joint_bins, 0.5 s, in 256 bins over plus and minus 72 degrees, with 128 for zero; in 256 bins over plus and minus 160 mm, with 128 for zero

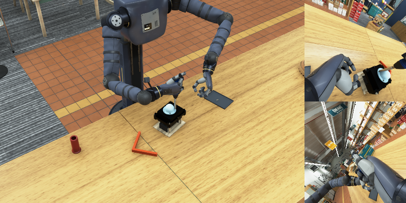R joints 31 25 -9 81 122 -71 15, 556 -136 314, -41 91 11, 91 40 13, 0, tips 68 94 79, 22 37 75, 5 30 66, -11 28 65, -28 40 74. L joints 76 33 -97 92 64 -24 101, 581 -40 152, -15 -84 -52, -95 -2 31, 4, tips 18 -33 106, 18 -60 108, 7 -43 74, -10 -41 66, -21 -39 59. Torso joints 685. Base. Camera 1607 -1094 1415, -60 44 -67, 60 80 -1

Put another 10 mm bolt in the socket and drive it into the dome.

128 127 128 127 128 128 127 0 128 128 128 128 128 128 128 128 128 128 128 128 128 128 128 128 128 128 128 128 128 128 10 128 128 128 128 128 128 128 128 128 128 128 128 128 128 128 128 128 128 128
